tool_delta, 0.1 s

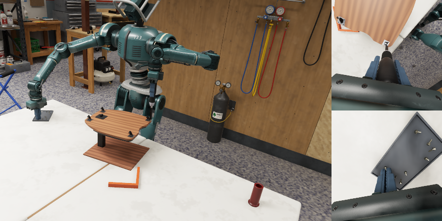R -725 793 1478, 0 100 0, 49 0 87, 2. L -20 473 1246, 0 100 -1, 13 1 99, 35. Base. Camera 808, 4 41 91, 100 -10 0

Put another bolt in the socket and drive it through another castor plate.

R500500501500500500498 L499499504500500500486 B500500500
